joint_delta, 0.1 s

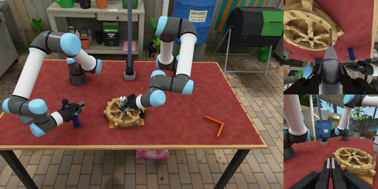R joints -14 41 81 39 65 3, 507 -290 150, -77 63 -10, 63 78 0, 2. L joints 14 29 85 90 44 -122, 553 -23 187, -45 -63 -64, 81 -59 1, 37. Camera 1388 25 1001, -76 5 -65, 3 100 4

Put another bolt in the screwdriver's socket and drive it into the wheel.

R500499501501500499498 L502502500505505503490
